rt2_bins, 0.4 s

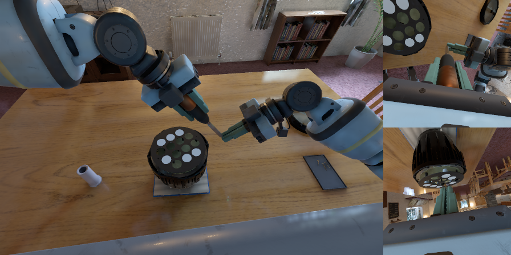R 426 -146 251, 0 77 -63, -100 0 0, 2. L 426 -56 362, 0 -58 -82, 0 -82 58, 31. Base. Camera 147 -10 628, 65 -8 -75, -12 -99 0

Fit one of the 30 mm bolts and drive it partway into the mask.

0 128 132 134 128 128 128 254 128 128 128 128 128 128 253 128 128 128
